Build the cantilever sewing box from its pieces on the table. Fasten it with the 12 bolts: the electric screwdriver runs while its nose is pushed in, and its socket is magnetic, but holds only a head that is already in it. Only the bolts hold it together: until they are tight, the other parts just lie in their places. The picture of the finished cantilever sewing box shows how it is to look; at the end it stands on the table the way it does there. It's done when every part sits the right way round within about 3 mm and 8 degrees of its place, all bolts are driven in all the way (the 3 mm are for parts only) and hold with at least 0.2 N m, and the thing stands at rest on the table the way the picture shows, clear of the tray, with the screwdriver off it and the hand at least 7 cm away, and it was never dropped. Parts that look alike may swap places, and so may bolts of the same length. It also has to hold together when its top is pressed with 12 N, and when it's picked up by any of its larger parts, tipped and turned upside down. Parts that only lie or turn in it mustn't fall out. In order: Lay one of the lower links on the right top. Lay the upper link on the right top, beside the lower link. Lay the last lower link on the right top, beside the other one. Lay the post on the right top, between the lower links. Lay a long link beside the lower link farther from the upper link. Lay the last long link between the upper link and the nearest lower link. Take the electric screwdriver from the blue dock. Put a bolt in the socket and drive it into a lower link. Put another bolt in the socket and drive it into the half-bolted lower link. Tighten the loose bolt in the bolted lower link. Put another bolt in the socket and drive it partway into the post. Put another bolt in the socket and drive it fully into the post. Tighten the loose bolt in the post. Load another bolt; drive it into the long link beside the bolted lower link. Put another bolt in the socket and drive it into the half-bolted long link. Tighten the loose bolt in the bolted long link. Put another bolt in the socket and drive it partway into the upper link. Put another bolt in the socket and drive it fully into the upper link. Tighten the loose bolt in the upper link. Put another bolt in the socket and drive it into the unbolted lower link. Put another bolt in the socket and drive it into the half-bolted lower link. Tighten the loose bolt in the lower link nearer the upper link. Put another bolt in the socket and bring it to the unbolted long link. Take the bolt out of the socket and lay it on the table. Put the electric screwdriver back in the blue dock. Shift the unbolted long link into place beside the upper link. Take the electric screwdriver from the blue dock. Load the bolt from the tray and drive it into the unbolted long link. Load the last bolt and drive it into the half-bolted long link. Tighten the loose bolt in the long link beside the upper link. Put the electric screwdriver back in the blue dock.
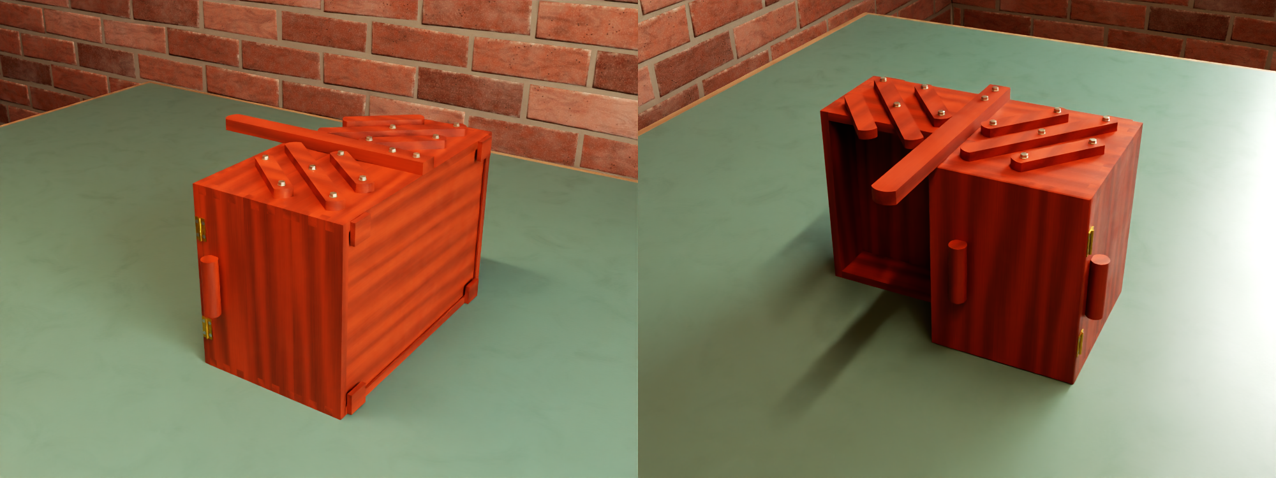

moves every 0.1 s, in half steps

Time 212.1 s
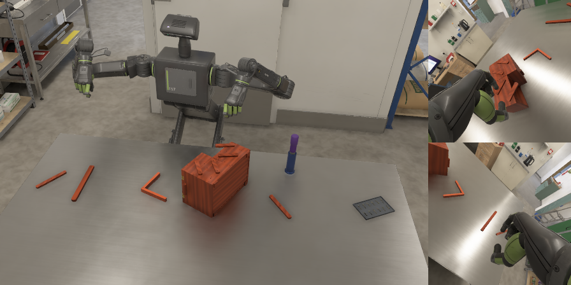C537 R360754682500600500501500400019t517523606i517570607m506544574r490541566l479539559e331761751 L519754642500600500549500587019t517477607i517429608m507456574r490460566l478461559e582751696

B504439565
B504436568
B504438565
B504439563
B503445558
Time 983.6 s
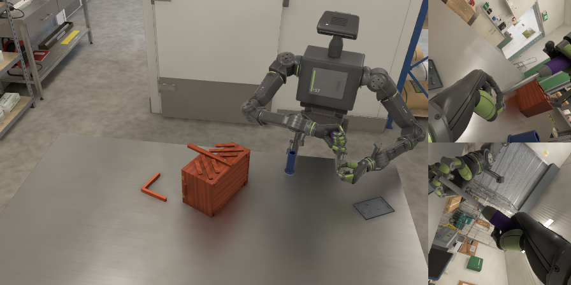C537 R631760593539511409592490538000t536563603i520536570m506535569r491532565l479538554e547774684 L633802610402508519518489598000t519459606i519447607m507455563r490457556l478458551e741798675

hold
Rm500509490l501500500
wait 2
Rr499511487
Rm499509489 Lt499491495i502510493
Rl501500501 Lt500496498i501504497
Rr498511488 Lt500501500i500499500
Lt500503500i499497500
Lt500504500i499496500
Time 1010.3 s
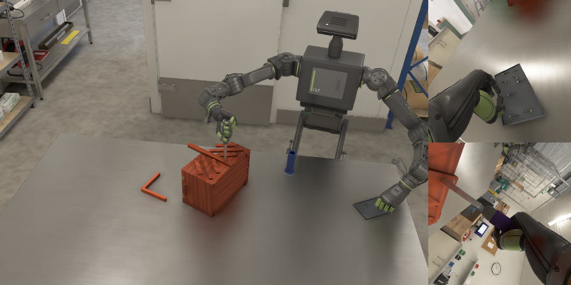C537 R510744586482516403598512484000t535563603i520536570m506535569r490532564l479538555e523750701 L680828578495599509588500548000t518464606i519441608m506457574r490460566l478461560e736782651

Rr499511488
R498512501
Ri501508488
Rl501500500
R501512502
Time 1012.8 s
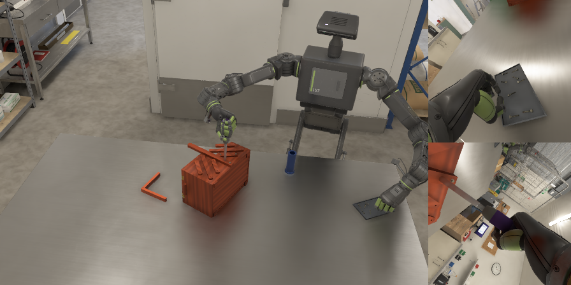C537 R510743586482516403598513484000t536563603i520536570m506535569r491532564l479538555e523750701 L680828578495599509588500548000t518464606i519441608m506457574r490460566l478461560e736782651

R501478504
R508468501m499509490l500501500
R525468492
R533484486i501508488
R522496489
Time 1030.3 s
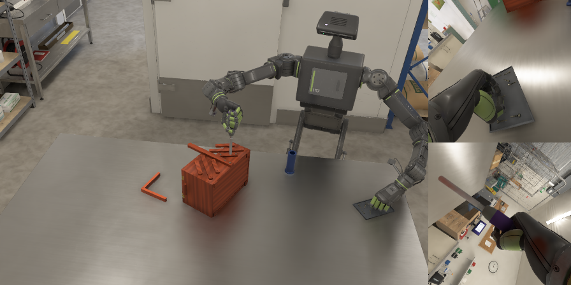C537 R515731583481514403598512483000t535563603i520536570m505535569r491532564l479538554e525744698 L677832583489599506588507547000t518464606i519441608m506457574r490460566l478461560e740784656

L501506504
Rm501509489 L500506503
Rr500511488l501500501 L500504503
L500504503
L501504502
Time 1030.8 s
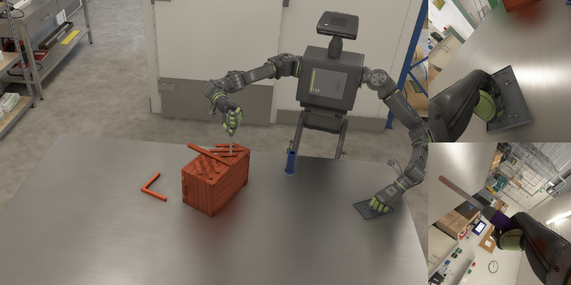C537 R515731583481514403598512483000t536563603i520536570m506535569r491532564l479538555e525744698 L677834584488599506588508547000t518464606i519441608m506457574r490460566l478461560e740785656

hold
L500498503
hold
Rm500509489r499511487l501500500 L501498502
hold
hold
Rm499509489 Lt499501501
hold
Rr498511487
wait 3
L503500500i500501500
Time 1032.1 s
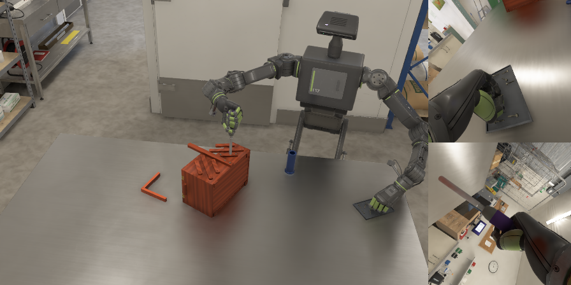C537 R515731583481514403598512483000t535563603i520536570m505535569r491532564l479538555e525744698 L677834584488599506588508547000t517464606i519441608m506457574r490460566l478461560e740785656

L502500499498498501500t500499499i500502499
Lt501497498i501504498m500500498r500499498l500500498
Lt501494497i501506497m500500497r500500497l501500497
L501500502m500500497
Rm500509490r499511488 Lm500500497r500500497l501499497
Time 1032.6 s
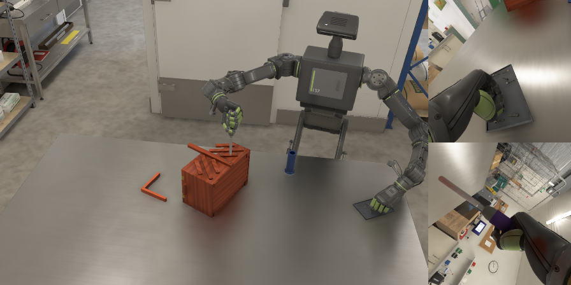C537 R515731583481514403598512483000t535563603i520536570m505535569r491532564l479538555e525744698 L677834583488599505587508548000t518460604i519446606m506457571r490460563l479461557e740785657

Lt500499500i500501500m500500497r500500497
L500496503m500500497l500500498
Lt500498499i500503499m500500497r500499497l500500498
Rl501499500 Lt500497499m500500497l500500498
Lt500496499i501504499m500500497r500499497l500499498
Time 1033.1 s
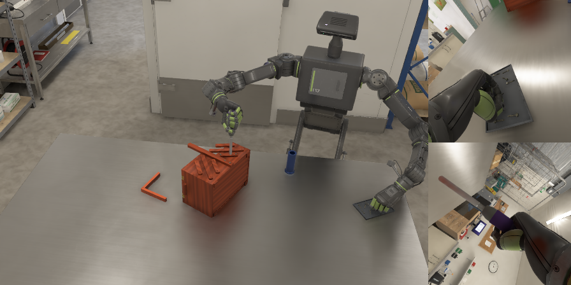C537 R515731583481514403598512483000t535563603i520536570m505535569r491532564l479538555e525744698 L677834584488599505587508548000t518460605i519447606m506457567r490459559l479460554e740785657

Lm500500497r500499497l500499498
Rm501508489 Li501504498m500499498
Rr500511488 Lt500495498i500505498m500499498l500499499
Lr500499499l500499499
Lm500499499
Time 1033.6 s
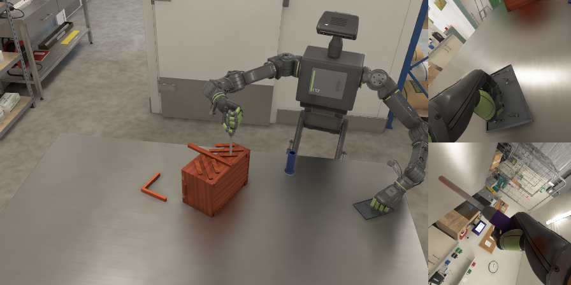C537 R515731583481514403598512483000t536563603i520536570m506535569r491532564l479537555e525744698 L677834584488599505587508548000t518460605i519447607m506456563r490458556l478458551e740785657

Rl500501500 Li501505497r500499499
hold
Ri501508489
Rm500509489
Rr499511487
hold
Rm499509490
hold
Rr498511488
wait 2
Rl501499500 L501496502
L501492502
Rm500508489 L500484503499500498500
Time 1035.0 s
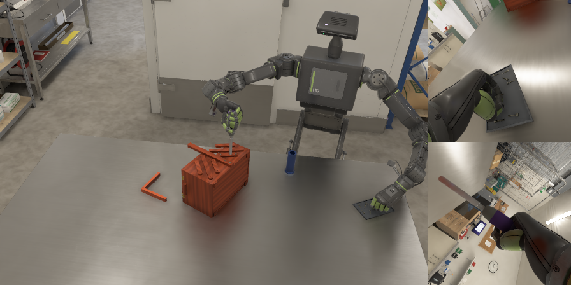C537 R515731583481514403598512483000t535563603i520536570m505535569r490532564l479538555e525744698 L677834584488599505587508548000t518460606i519447607m506455563r490457556l478458551e740785657

L498474504499504498500
Ri502508488r499511487 L494460508502512499500
L485452513502520499500
L470464520499536498500
L459486529499550498500
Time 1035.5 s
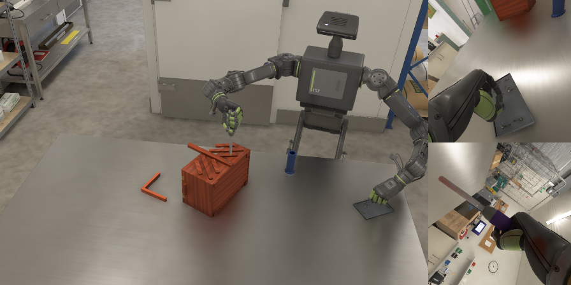C537 R515731583481514403598512483000t535563603i520536570m505535569r491532564l479538555e525744698 L674825586490599507594507533000t518460606i519447607m506455563r490457556l478458551e739782653

Ri501508488 L456496531500554497500
Rl500500499 L454498533500554497500
Rm501509489 L454500533497554497500
L456500531497554497500
Rr500511488l500501500 L456498531500554497500
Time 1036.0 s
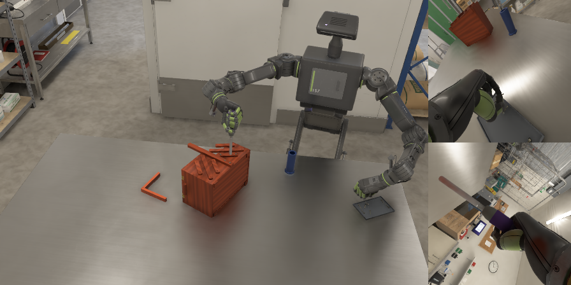C537 R515731583481514403598512483000t535563603i520536570m506535569r491532564l479538554e525744698 L663825594497600509599505488000t518460606i519447607m506455563r490457556l478458551e726783645

L456500531500554497500
L457500533500554497500
L457500533500554497500
Rm500509489 L457500533499554496500
L459502532499554496500
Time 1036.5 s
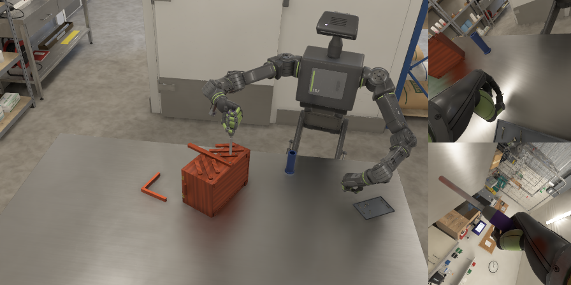C537 R515731583481514403598512483000t535563603i520536570m506535569r491532564l479538554e525744698 L651826602504600509580502441000t518460606i519447607m506455563r490457556l478458551e711782638

Rl501499500 L457506530499554498500
Rr499511488 L462512529499548498500
Rm499509489 L475520520500530497500
L490526510500514497500
L501526504500504500500
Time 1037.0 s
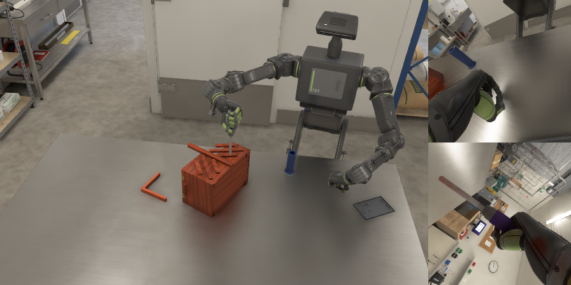C537 R515731583481514403598511483000t535563603i520536570m505535569r491532564l479538554e524744698 L642831608510599505551500414000t518460606i519447607m506455563r490457556l478458551e697782636

L503522503t501496498i501503498
Rr498511488l501500501 L503512503t500499499i500501499
Lt500501500i500499500
Lt500504500i499496500
L503498500t500504500
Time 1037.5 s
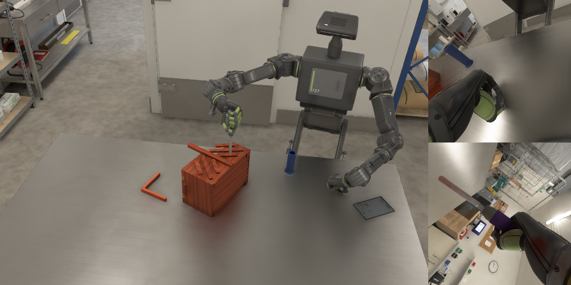C537 R515731583481514403598512483000t535563603i520536570m505535569r490532564l479538555e524744698 L642834609509599505550500414000t518460606i519446607m506455563r490457556l478458551e697783637

Li500496500m500501503r500501502l500501502
Rm500509490l500501500 Li500498500m500501506r500501504l500501503
Lt500501501r500503505l501502506
Rr499511487 Lm500500506r500501506l500501504
Rl501500500 Lm500500506
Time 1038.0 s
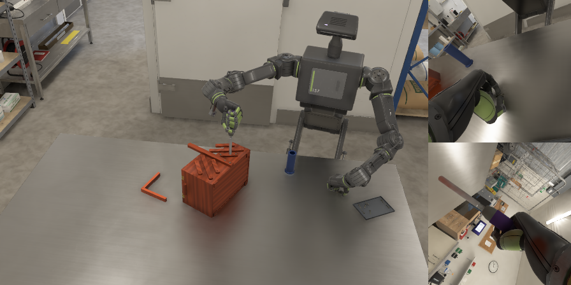C537 R515731583481514403598512483000t535563603i520536570m505535569r490532564l479538554e524744698 L642834609509599505551500414000t518464606i519442607m506456569r490460561l478460556e697783637

Lr500500504l500500502
Rm501508489
Lm500500501r500500502
Lm500500501l501500501
Rr500511487 Lr500500501
hold
Ll500501501
hold
Rm500509489
hold
Rr499511487
hold
Rm499509489 L501496502
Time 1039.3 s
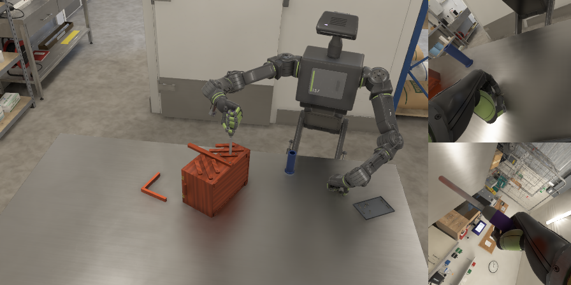C537 R515731583481514403598512483000t535563603i520536570m506535569r491532564l479538554e524744698 L642834609509599505551500414000t518465607i519442607m506456574r490460566l479461559e697783637

hold
L501494502
L503482503498492501500
Rr498511487 L505470503498482501500
L508472504498462504500e548504507
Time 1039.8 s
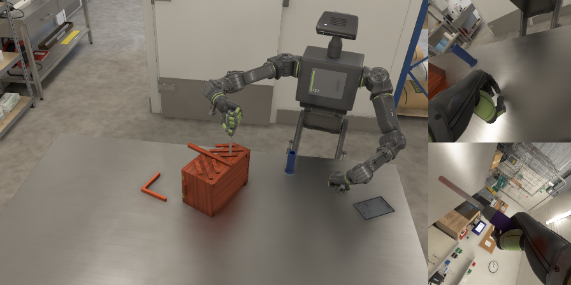C537 R515731583482514403598511483000t535563603i520536570m505535569r491532564l479538554e524744698 L642831609508600505556500417000t518465607i519442607m506456574r490460566l479461559e700783637

L508484504497442505500
L508492504495430507500
L508496504496426508500
L508498504496426508500
Rm500509489r499511488 L508498504496426508500
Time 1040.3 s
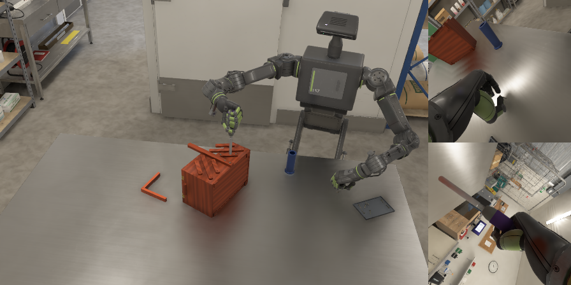C537 R515731583482514403598512483000t535563603i520536570m505535569r490532564l479538554e525744698 L644829609499600504596502472000t518464607i519442607m506456574r490460566l479461559e720788646

L507498505498426507500
L508498506498428507500
L508498506498428507500
Ri501508487 L507498505499426508500
Rm501509490 L507498505502426509500
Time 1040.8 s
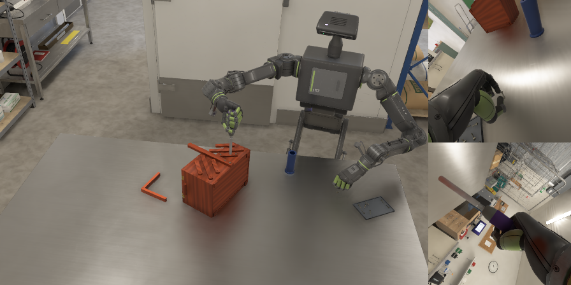C537 R515731583482514403598512483000t535563603i520536570m505535569r491532564l479538554e525744698 L645829610492600499594508533000t518464607i519442607m506456574r490460566l479461559e734792658

L507498505504428507500
Rr500511488 L505498503505426509500
Rl501499501 L505500503505426512500
L507500505506428511500
L507500505508426509500
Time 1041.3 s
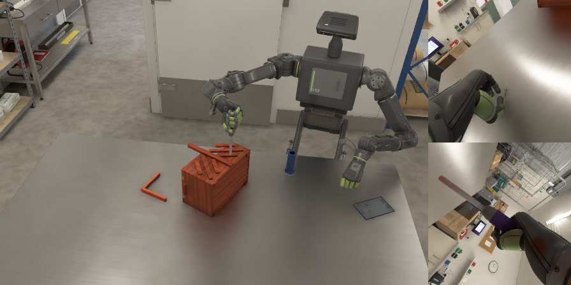C537 R515731583482514403598512483000t535563603i520536570m506535569r491532564l479537555e525744698 L646828610483599495545512588000t518464607i519442607m506456574r490460566l479461559e731803670

Rm500508489l501500500 L508500504509428511500
L507500505507428512500
Rr499511487 L507500505507428512500
L507502505510428512500
Rm499509489 L507502505510432512500
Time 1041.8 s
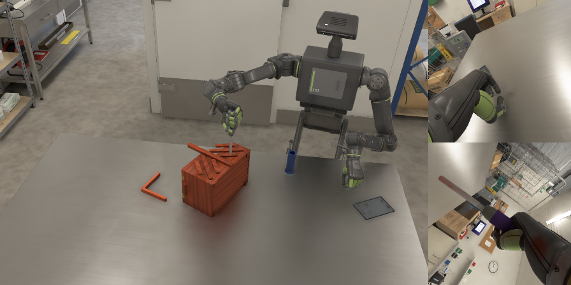C537 R515731583481514403598512483000t535563603i520536570m506535569r491532564l479537555e525744698 L648828611476597490485507599000t518464607i519442607m506456574r490460566l479461559e714815680

Rl500501500 L505502506508442509500
Ri502508488 L502500506508454506500
L501500504505468503500
L503500503504482502500
Rr498511487
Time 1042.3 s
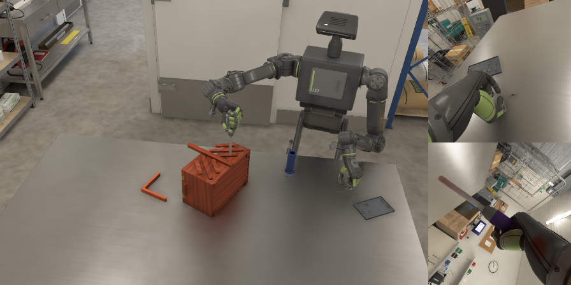C537 R515731583481514403598511483000t536563603i520536570m505535569r491532564l479538555e525744698 L648829611475596486449500586000t518464607i519442607m506456574r490460566l479461559e701818683

L503498500500500500500
hold
hold
Ri501508488
Rm500509490
Rr499511488
hold
hold
hold
Rm501508489
hold
Rl501499500
Rr500511488
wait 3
Rm500509490
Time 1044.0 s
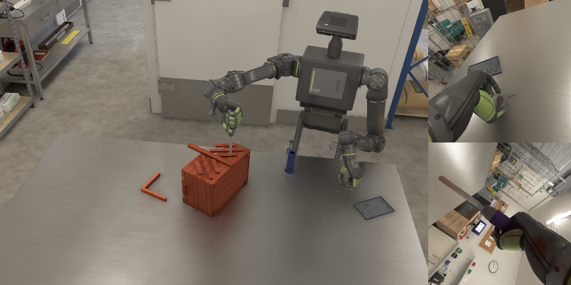C537 R515731583481514403598512483000t536563603i520536570m506535569r491532564l479538555e525744698 L648829611475596486450500586000t518464607i519442607m506456574r490460566l479461559e701818683

Rl500501500
hold
Rm499509489r499511487
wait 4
Rr498511488
hold
hold
hold
Rl501499500
hold
Rm500508489
hold
Rr499511488
Rm501509489
hold
hold
Rr500511487l500501499
hold
L501498502
Rm500509490 L500500500
Rl501500500 L499502498
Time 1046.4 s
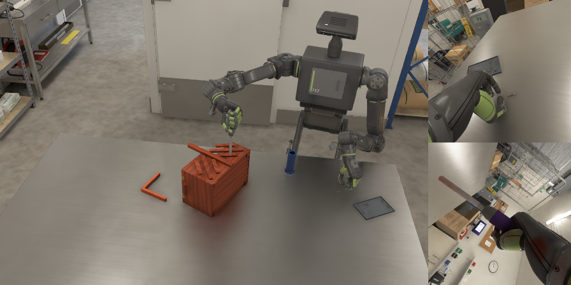C537 R515731583481514403598512483000t536563603i520536570m506535569r491532564l479538554e525744698 L648829611475596486450500586000t518464607i519442607m506456574r490460566l479461559e701818683

Rr499511488 L496502498497502500500
L496502498e505498493
L496504498499504498500
Rm499509489l501500501 L495504497
L495504497497502500500
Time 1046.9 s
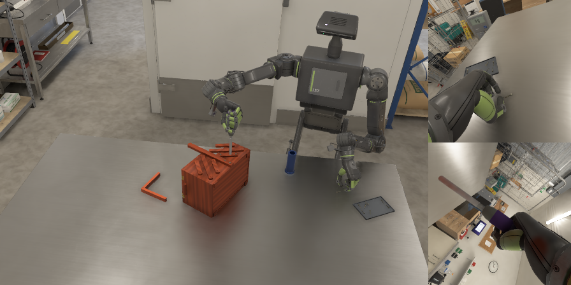C537 R515731583481514403598512483000t535563603i520536570m505535569r491532564l479538554e525744698 L646830610476596485452502588000t518464607i519442607m506456574r490460566l479461559e702818682

L493504498497504500500
L493506498
L495504497498502501500
L495504497497502500500
Rr498511487 L495506497499504498500
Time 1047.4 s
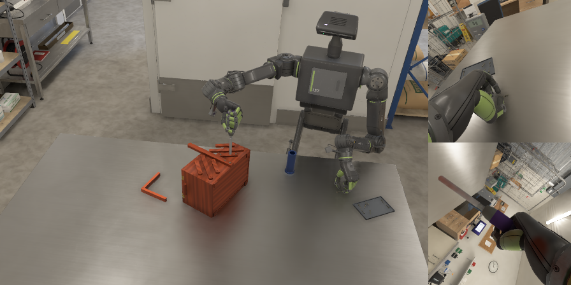C537 R515731583481514403598512483000t535563603i520536570m505535569r491532564l479538554e525744698 L644832609476596484454504589000t518464607i519442607m506456574r490460566l479461559e701818682

L493506498
L496506498498502501500
L500506500
L503508500
Rm500508489 L503506500
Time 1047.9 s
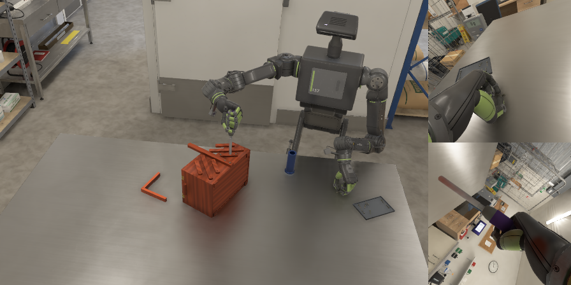C537 R515731583481514403598512483000t535563603i520536570m505535569r490532564l479538554e525744698 L643834608476596483455504589000t518464607i519442607m506456574r490460566l479461559e701818682

L501504502
Rr499511488 L501502502
Rl501499501 L501504502
L503498500
Rm501509489
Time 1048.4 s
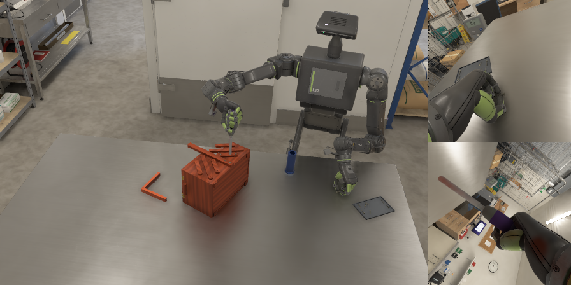C537 R515731583481514403598511483000t535563603i520536570m505535569r491532564l479538555e525744698 L643835608476596483455504589000t518464606i519442607m506456574r490460566l479461559e701818682

Rl501500500
L501498502
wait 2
Rr499511488
Rm500509490
hold
Lt499501500
L503500503499500498500
L503502503t500501500
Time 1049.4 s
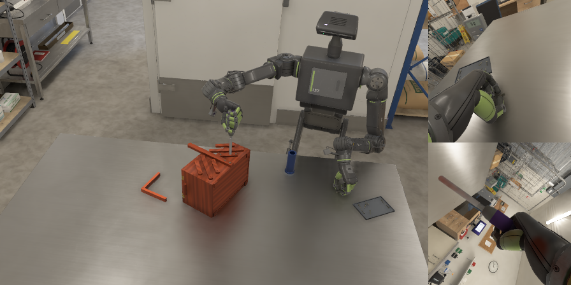C537 R515731583481514403598511483000t535563603i520536570m506535569r491532564l479538555e525744698 L643835609476596483455505589000t517464606i519442607m506456574r490460566l479461559e701818682

Rm499508489l500501500 Lt500498499i500502499m500500499r500500499
Rr500511487 Lt501495498i501505498m500500497r500500497l500499498
Lt501492496i501508496l501500497
L503500500t501492497m500500497r500500497l501499497
Lt500495498m500500497r500500497l501499498
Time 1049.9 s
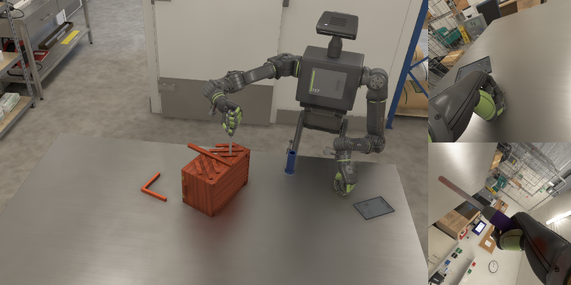C537 R515731583481514403598512483000t535563603i520536570m505535569r491532564l479538554e525744698 L643835609476596483455505589000t518459604i519446606m506456571r490460563l479460556e701818683

Rl501500500 Lt500496499i501504499m500500497r500500497l501500498
Lt501493496i502507496m500500497r500500497l500500498
Lt501492495i502509495m500500497r500500497l500500498
Rr499511488 Lt501490494i501510494m500500497l500500498
Rm500509490 Lt501490495m500500497r500499498l500499498
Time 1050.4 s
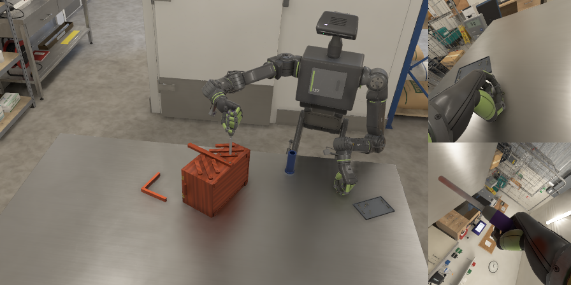C537 R515731583481514403598512483000t535563603i520536570m505535569r491532564l479538554e525744698 L643835609476596483455505589000t518459604i521446606m507456566r490460559l479460554e701818683

Lm500500497r500499498l500499498
Lm500499498
Lm500499498r499499499l500499499
Lt501490494r499499499l500499499
Rl501499500
Rr498511487 Lr500498499
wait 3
Rm501508489l501500500
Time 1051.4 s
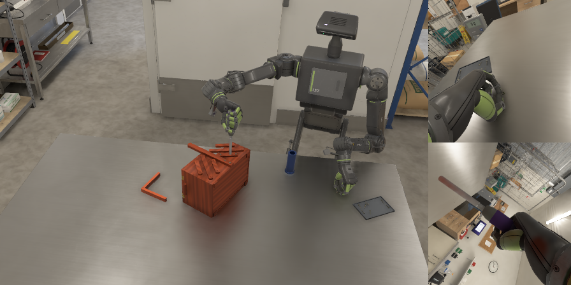C537 R515731583481514403598511483000t535563603i520536570m505535569r490532564l479538554e525744698 L643835609476596483455505589000t518459605i521446607m507455563r490457556l478458551e701818683

Li501511493
hold
Lt502490494
Rr499511488
hold
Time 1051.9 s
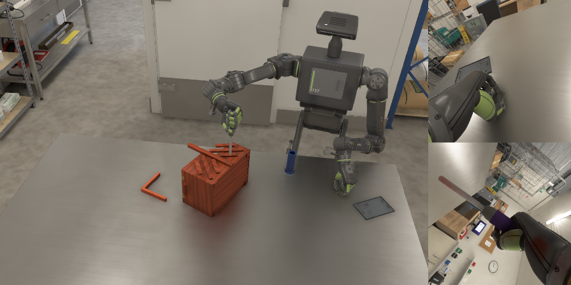C537 R515731583482514403598511483000t535563603i520536570m506535569r491532564l479538554e525744698 L643835609476596483455505589000t518459605i519446607m507455562r490457556l478458551e701818682

Rm500509489
Rl501501500
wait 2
R511496504 L503498500
R525496505502498499500m499509490 L503494500
R544498506502496499500 L503488500
R566498508500494497500r500511488l501500501 L503482500
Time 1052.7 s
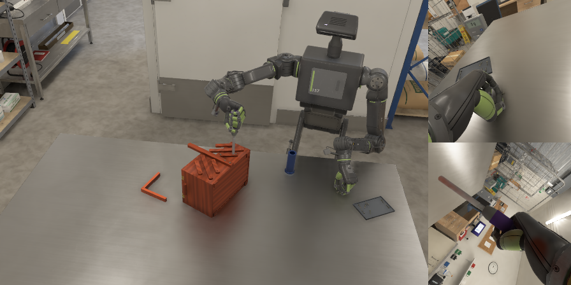C537 R519731584483514403598511484000t535563603i520536570m505535569r491532564l479538554e524745699 L643834608476596483455505589000t518459605i519446607m507455562r490457556l478458551e701818682

R583498509500492497500 L501472502500504503500
R595498512499490496500 L501454502501510507500
R605500511501488494500 L502448499501518514500
R608502512501488494500r499511487 L500458497501528520500
R605500511500488497500m500508489 L500470500501534523500
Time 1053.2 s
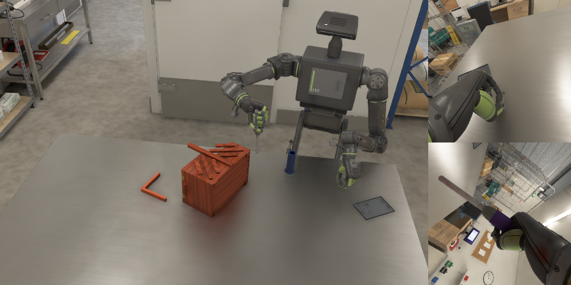C537 R545732586492514401600507493000t535563603i520536570m505535569r491532564l479538555e522749702 L642824608466593487467501595000t518459605i519446607m507455562r490457556l478458551e704817680

R605502511502488496500 L498476501500536526500
R604498513501490494500 L498480501500536526500
R605500511501490494500i501508489 L499480498500536526500
R607498513499488496500 L499480498502536527500
R604500513499488496500 L499482498502534527500e546480490
